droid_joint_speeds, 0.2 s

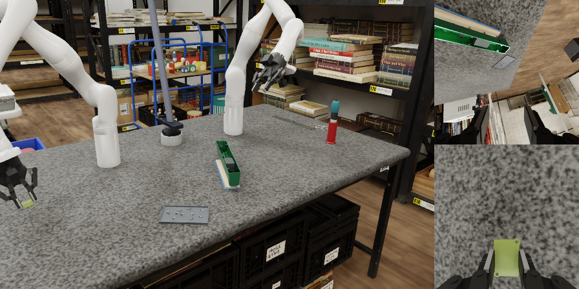R joints -70 40 -11 98 -11 50 71, 336 -681 84, 17 23 -96, 7 -97 -22, 29. L joints -58 21 -66 115 -46 44 -61, 458 132 336, 24 -77 -59, 96 11 26, 46. Camera 1412 -773 628, -75 55 -37, 59 81 1

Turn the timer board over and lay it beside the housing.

[-0.11, -0.08, -0.26, 0.22, -0.22, 0.23, 0.16, 1.00, 0.00, 0.00, 0.00, 0.00, 0.00, 0.00, 0.00, 0.46]
